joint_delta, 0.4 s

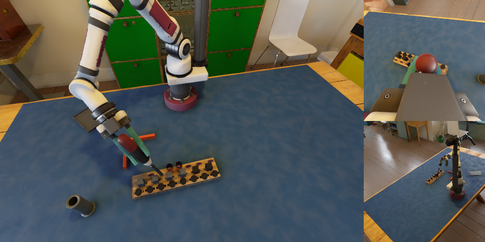R joints 50 32 108 45 68 -127, 399 -184 175, 61 45 -65, 36 -89 -29, 30. Camera 654 -95 614, -63 9 -77, 18 98 -3

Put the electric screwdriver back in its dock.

R511491333371518699470
